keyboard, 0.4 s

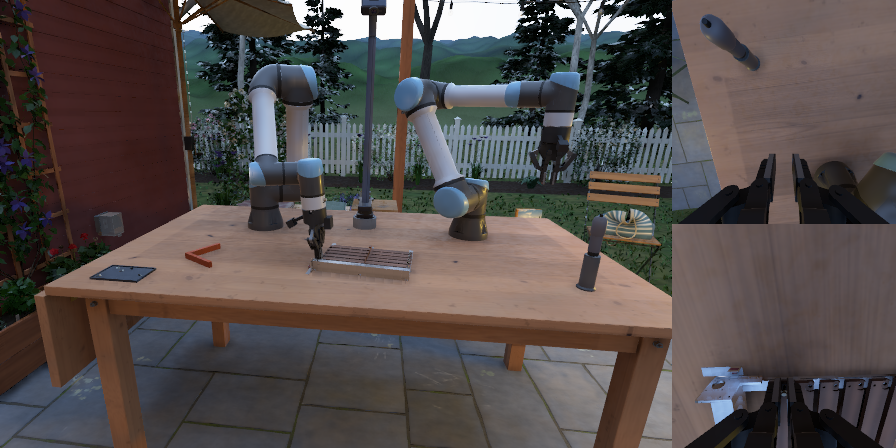R -52 431 1138, 9 100 1, 25 -4 97, 6. L 659 180 1158, 1 100 1, -97 0 24, 18. Camera 470, 0 28 96, 100 -1 0

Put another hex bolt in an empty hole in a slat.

R> z15
